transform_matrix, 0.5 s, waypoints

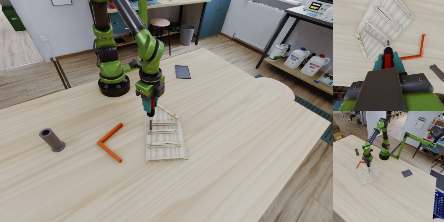R 371 6 172, 0 0 -100, 34 -94 0, 28. Camera 703 -203 584, -50 44 -74, 59 80 8
matrix: 0.941 0.337 -0.005 0.371 0.337 -0.941 -0.001 0.006 -0.005 0.000 -1.000 0.172; gripper: 0.028

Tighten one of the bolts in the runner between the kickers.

matrix: 0.941 0.337 -0.004 0.371 0.337 -0.941 0.008 0.006 -0.001 -0.009 -1.000 0.167; gripper: 0.000
